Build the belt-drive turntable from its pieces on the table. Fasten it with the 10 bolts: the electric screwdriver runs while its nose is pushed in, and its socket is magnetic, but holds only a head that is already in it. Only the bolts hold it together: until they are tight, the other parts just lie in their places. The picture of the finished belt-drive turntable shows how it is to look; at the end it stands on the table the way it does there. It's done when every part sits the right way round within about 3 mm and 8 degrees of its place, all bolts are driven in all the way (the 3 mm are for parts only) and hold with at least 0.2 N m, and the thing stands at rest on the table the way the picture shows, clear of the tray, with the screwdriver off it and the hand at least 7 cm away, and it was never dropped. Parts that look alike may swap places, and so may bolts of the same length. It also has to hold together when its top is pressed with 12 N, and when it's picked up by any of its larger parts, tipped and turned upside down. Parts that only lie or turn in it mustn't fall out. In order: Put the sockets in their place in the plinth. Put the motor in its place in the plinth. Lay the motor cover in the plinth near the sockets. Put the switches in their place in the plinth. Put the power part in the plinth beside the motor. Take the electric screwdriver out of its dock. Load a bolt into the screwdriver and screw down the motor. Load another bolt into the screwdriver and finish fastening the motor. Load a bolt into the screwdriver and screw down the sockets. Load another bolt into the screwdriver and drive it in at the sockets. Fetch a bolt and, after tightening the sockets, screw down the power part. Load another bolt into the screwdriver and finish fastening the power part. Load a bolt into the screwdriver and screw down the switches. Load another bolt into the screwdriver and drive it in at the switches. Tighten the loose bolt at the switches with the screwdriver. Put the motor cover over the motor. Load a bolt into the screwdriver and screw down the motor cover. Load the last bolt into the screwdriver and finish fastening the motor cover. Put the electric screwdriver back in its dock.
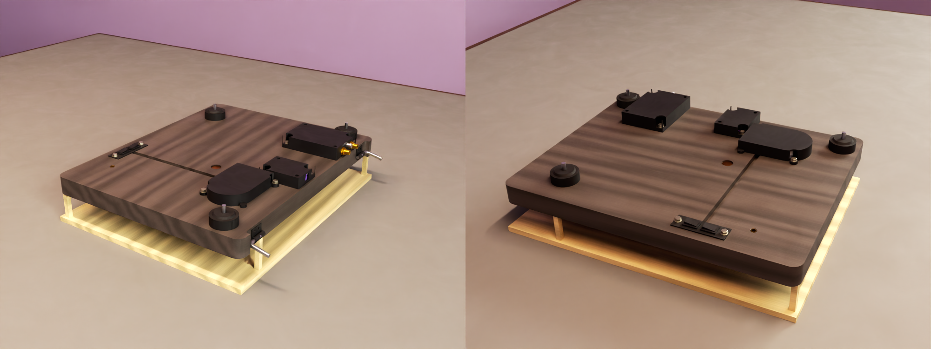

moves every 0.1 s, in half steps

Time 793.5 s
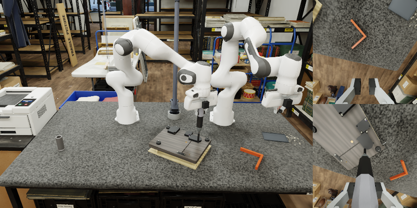C526 R563655540502600496592499540032e463565597 L657639515499600500597501523014e628554626

hold
hold
hold
hold
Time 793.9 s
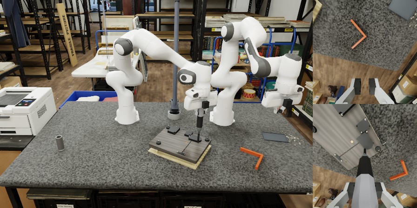C526 R563655540502600496592500540032e463565597 L657639515499600500597501523014e628554626

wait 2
R498502500
hold
R498506500
R500508500500500502500
R500512500
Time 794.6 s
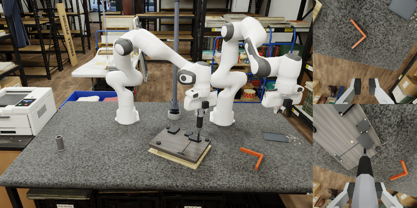C526 R563656540502600496592500540032e463565597 L657639515499600500597501523014e628554626

R500510500
R498510500
hold
R498510498
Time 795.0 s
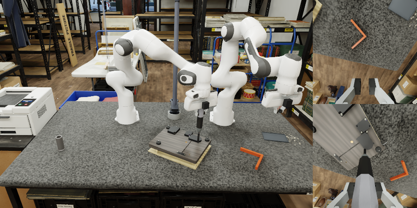C526 R563656540502600496592500540032e463566597 L657639515499600500597501523014e628554626

R500508498
R500508500
hold
hold
